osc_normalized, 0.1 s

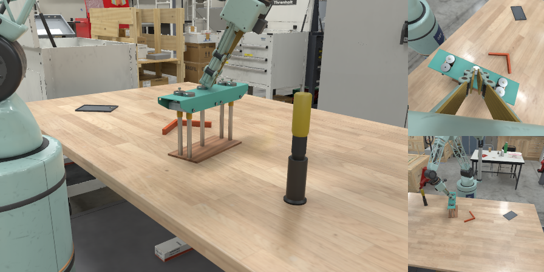R 445 -330 206, 1 49 -87, 100 -1 0, 8. Base. Camera -567 -690 371, 90 33 -30, 35 -94 0

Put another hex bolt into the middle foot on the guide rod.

[0.001, -0.001, -0.006, 0.000, 0.000, 0.000, 1.00, 0.000, 0.000, 0.000]
